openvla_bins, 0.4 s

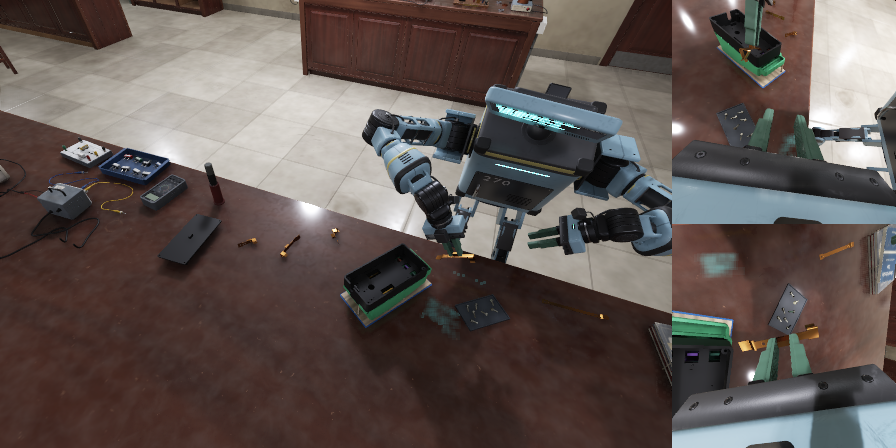R 357 83 1028, 47 75 47, 76 -8 -64, 17. L 579 48 1007, -72 21 66, 39 -66 64, 30. Base. Camera 1009, 1 -70 -72

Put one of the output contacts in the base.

103 135 131 176 181 190 0 128 128 128 128 128 128 69 128 128 128
